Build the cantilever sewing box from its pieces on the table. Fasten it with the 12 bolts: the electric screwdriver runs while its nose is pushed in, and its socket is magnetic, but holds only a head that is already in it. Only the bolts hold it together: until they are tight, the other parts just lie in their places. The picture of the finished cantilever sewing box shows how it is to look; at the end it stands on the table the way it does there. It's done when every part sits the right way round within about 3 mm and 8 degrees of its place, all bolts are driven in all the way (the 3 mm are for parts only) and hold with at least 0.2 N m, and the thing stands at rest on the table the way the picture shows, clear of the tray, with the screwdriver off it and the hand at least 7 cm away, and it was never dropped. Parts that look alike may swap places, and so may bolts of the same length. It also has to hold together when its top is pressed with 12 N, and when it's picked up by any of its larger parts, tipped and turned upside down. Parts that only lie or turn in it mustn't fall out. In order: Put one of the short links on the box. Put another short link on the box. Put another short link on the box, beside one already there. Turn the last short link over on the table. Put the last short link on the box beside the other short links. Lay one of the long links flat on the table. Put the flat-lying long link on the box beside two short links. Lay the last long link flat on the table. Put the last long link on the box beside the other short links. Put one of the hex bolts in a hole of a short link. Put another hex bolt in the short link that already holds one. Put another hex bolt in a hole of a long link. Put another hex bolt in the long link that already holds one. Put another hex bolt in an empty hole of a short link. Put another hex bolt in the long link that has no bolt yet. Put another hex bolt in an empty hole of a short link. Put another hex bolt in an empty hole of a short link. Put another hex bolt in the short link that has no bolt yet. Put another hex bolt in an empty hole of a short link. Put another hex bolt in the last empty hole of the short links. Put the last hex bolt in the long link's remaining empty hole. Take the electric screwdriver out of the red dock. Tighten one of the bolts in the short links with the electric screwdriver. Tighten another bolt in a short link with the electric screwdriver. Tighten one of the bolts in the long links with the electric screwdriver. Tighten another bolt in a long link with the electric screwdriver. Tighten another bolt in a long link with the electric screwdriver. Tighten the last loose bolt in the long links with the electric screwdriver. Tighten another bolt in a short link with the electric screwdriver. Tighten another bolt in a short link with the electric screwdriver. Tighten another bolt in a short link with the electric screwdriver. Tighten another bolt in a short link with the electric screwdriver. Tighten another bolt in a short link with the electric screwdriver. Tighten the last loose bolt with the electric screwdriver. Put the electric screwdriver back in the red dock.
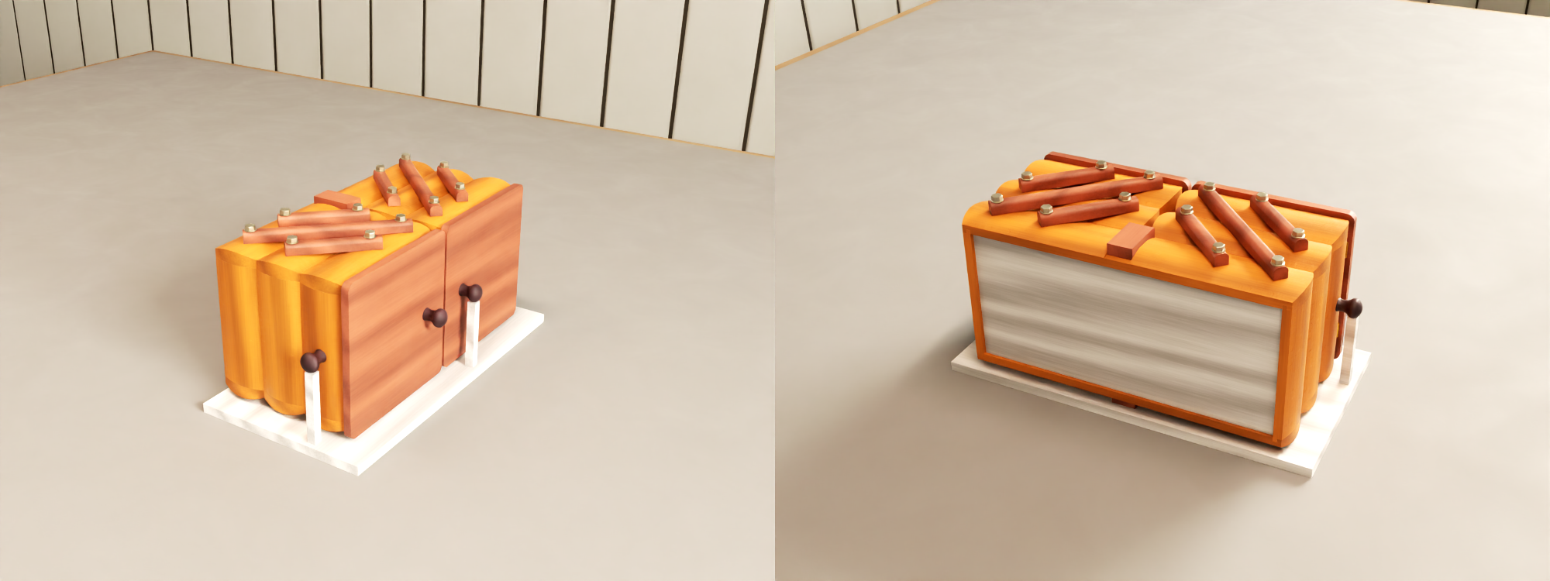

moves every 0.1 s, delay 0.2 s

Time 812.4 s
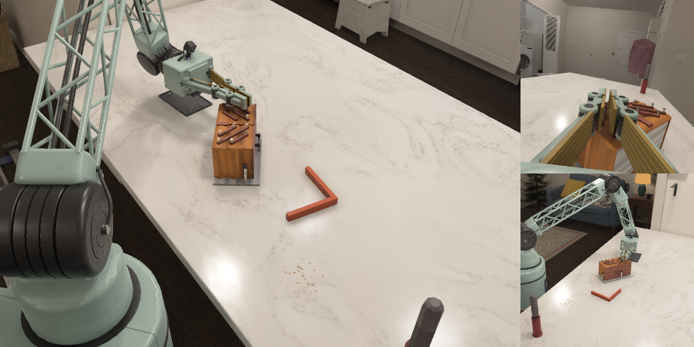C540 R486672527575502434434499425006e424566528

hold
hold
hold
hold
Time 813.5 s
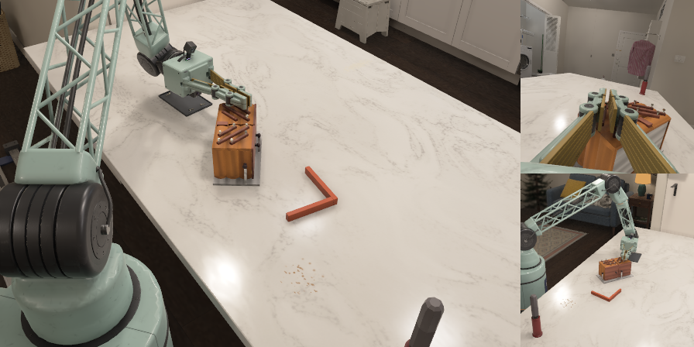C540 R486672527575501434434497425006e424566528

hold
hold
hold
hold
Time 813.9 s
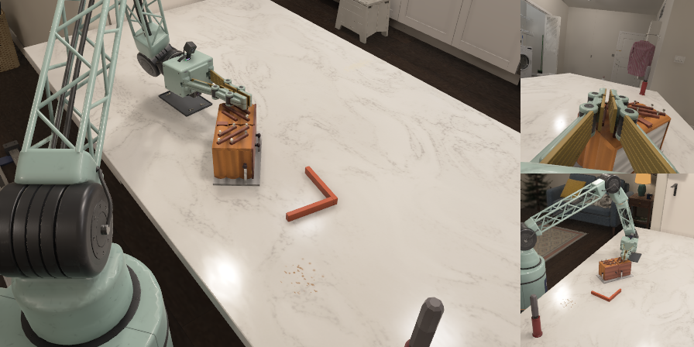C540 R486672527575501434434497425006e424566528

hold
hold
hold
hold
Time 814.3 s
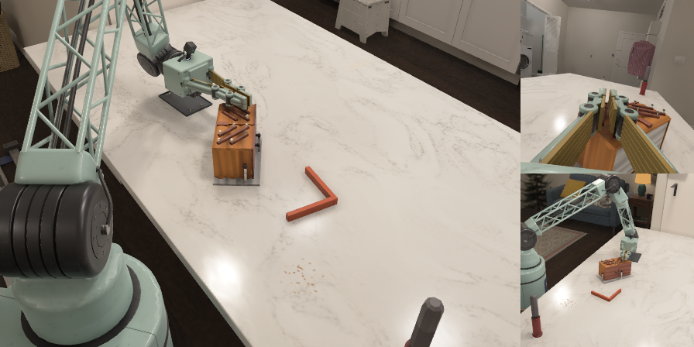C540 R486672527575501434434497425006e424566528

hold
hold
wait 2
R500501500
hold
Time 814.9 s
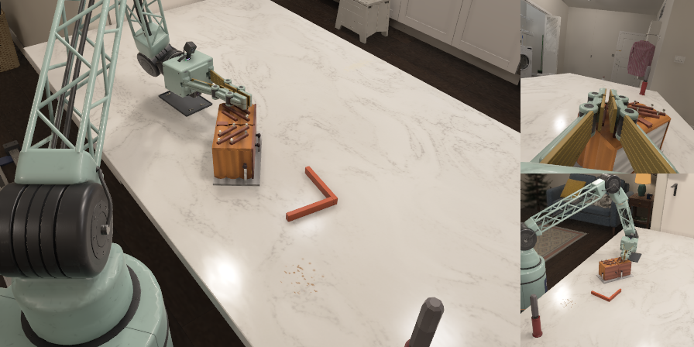C540 R486672527575501434434497425006e424566528

R500502500
R500502500
R500503500
R500502500
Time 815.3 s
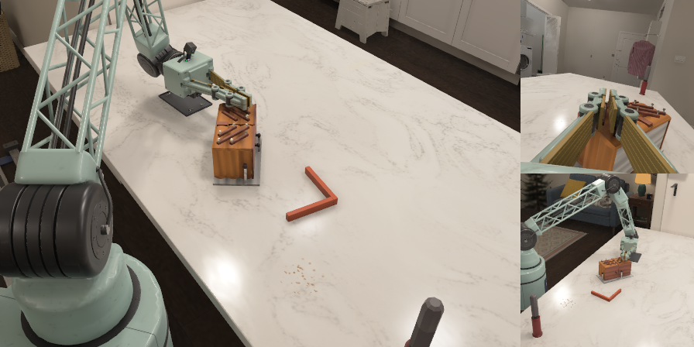C540 R486672527575501434434497425006e424567528

R500502500
R500502500
hold
hold
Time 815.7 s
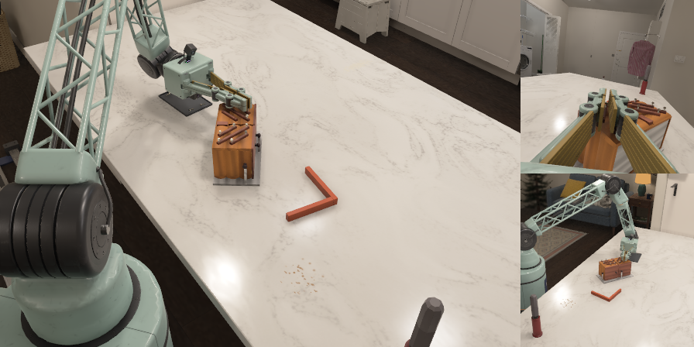C540 R486673527575501434434497425006e424568529

hold
hold
hold
hold
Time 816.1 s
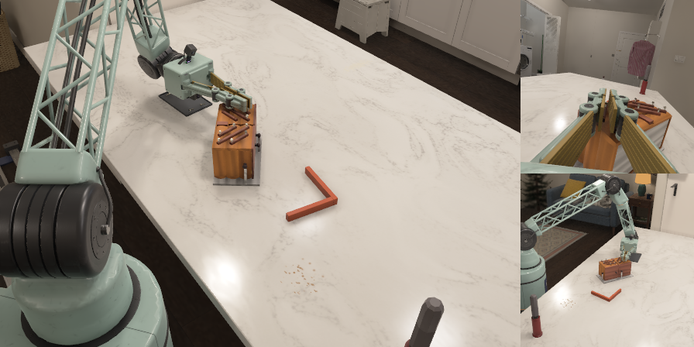C540 R486674527575501434434497425006e424568529

hold
hold
hold
hold
hold
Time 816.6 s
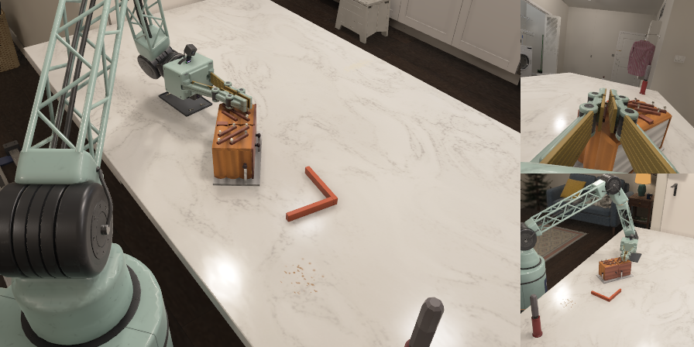C540 R486674527575501434434497425006e424568529

hold
hold
hold
hold
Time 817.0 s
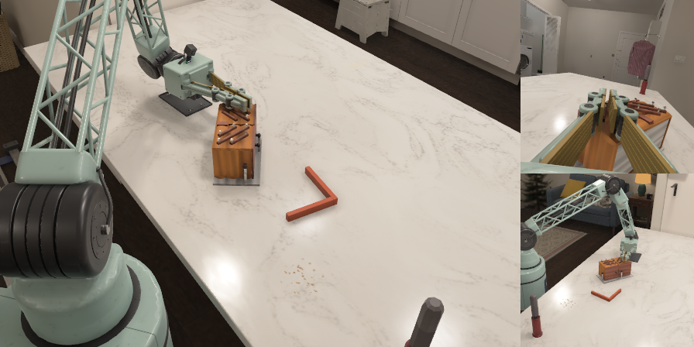C540 R486674527575501434434497425006e424568529

hold
hold
hold
R500500500500500500508
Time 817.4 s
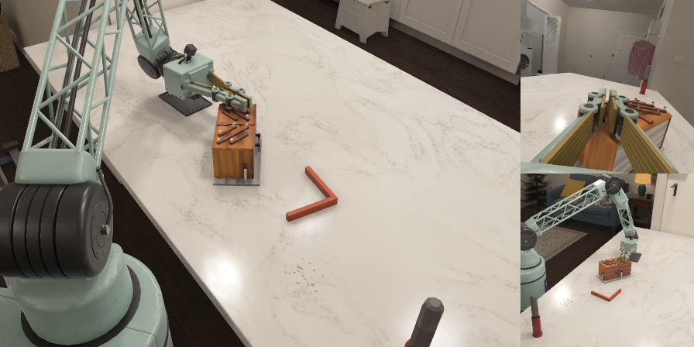C540 R486674527575501434434497425006e424568529

hold
hold
hold
hold
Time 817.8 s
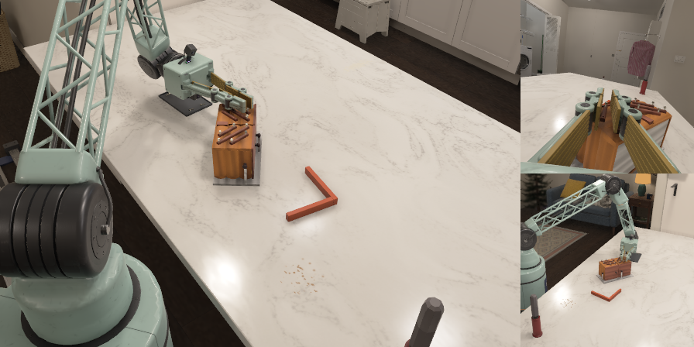C540 R486674527575501434434497425014e424568529

hold
hold
hold
hold
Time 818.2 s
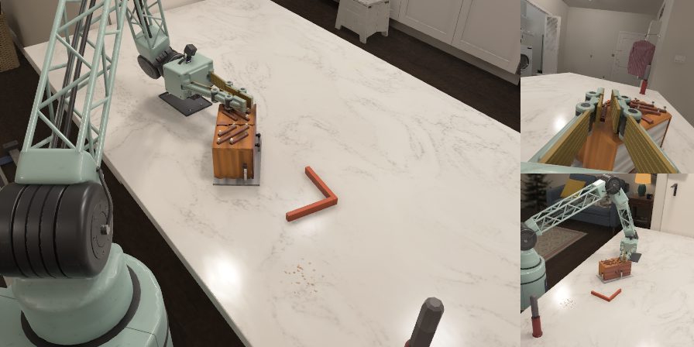C540 R486674527575501434434497425015e424568529

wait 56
R500499500
R500498500
R500497500
R500495500
R500493501
R499492505503502500500
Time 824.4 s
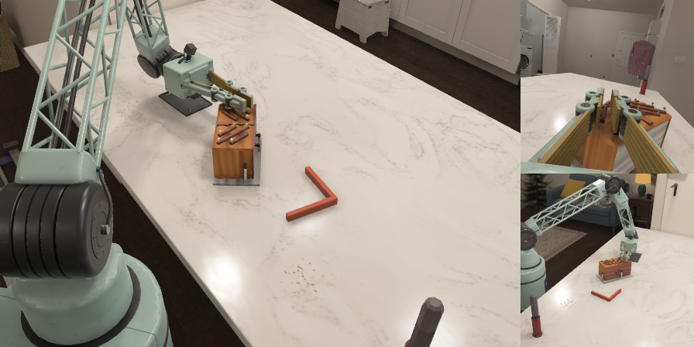C540 R486673527575501434434497425015e424567528

R498493511505505500500
R496494517508508499500
R494496522511511499503
R492497525514514499500
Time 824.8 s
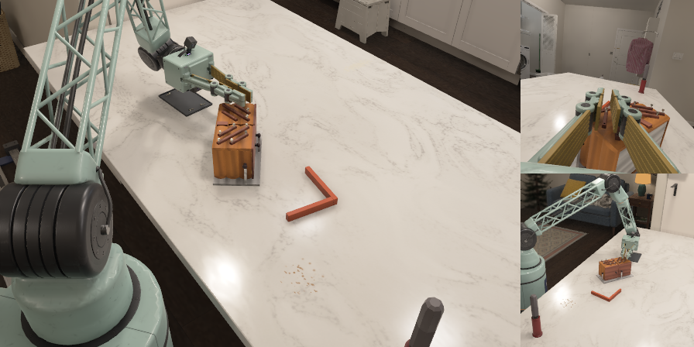C540 R486670529573504431431500427015e425565527

R492500529517516499500
R491503530519517498500
R489506528519518498495
R488507526519518498500
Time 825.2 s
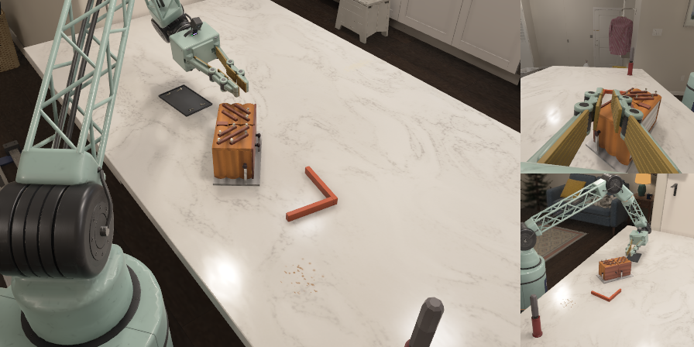C540 R482668540558518421419514444018e431566528

R487508525520518499500
R486508523520518499500
R487509521521518499500
R486511520521519499500
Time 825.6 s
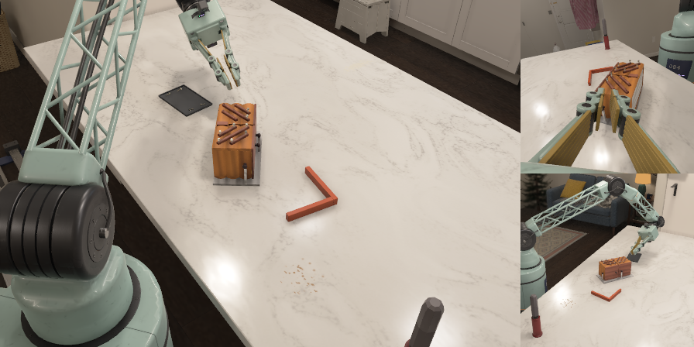C540 R476671554535544417407529477012e439566527

R485511518521519500500
R485512517521519500503
R484511515522519500503
R483513515523519500503
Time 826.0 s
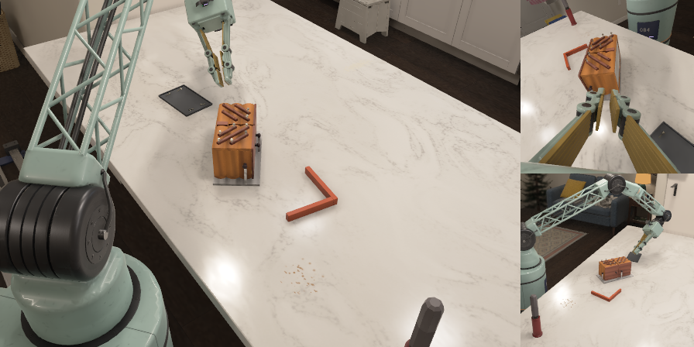C540 R471675562515565426406534511012e445559523

R483513513523520500495
R482514512523520500500
R482515510523519500500
R482516507523518500500
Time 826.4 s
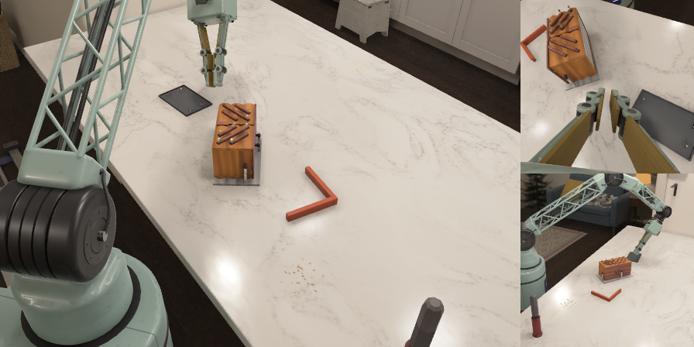C540 R465679567501582443413529540011e447549517

R482517504522518500500
R484517502520516500500
R487516501517514500500
R490514499513510500500
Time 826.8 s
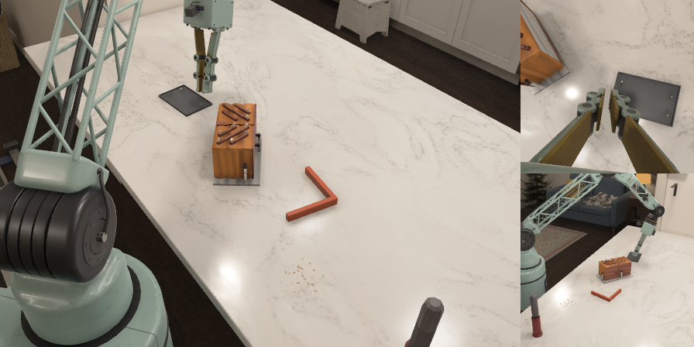C540 R457686570491595470428515568011e448534506

R492511498510507500500
R495507499506504501500
R498504499503502501500
R500502500
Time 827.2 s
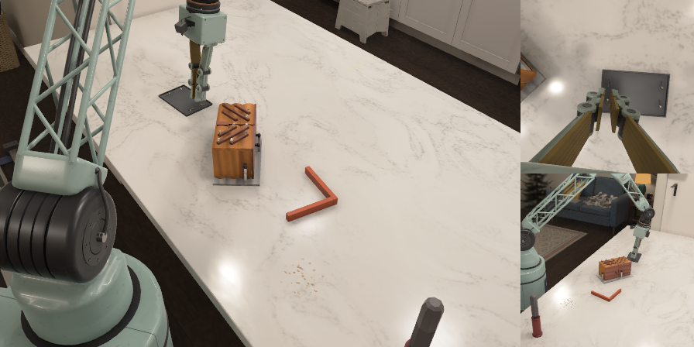C540 R452693570488599490440501580011e447525498

hold
hold
hold
hold
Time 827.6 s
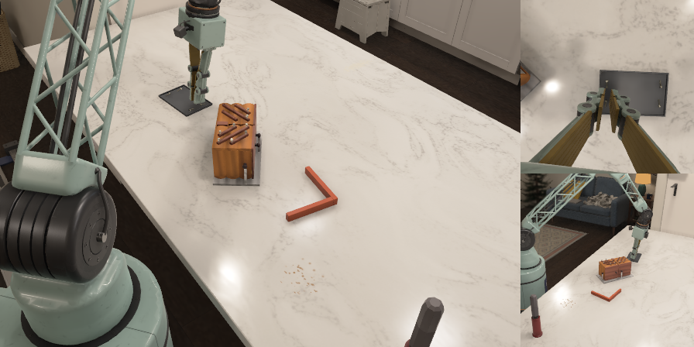C540 R452694570488599492441499581011e447525498

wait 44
R500501500
R500502500500501500500
R500504500500502500500
R500506500500502500500
R500507500500502500500
R499506501
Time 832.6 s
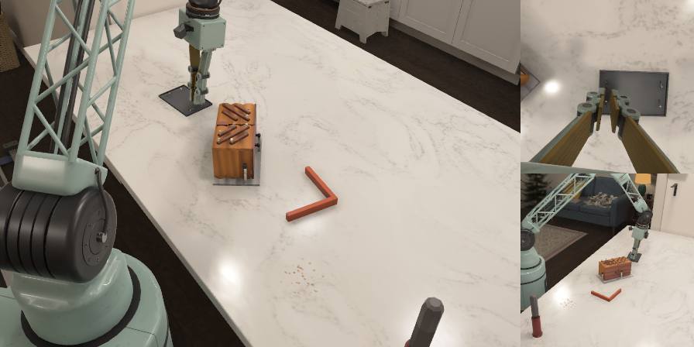C540 R452695570487599492442499582011e448526499

R499504501
hold
R499501501
R498500503
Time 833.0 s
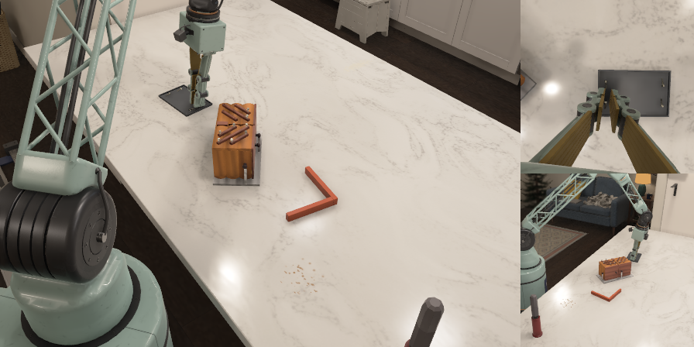C540 R452697570487599492443499582011e448527500

R498500503
R498500503
R498500503
R498500503
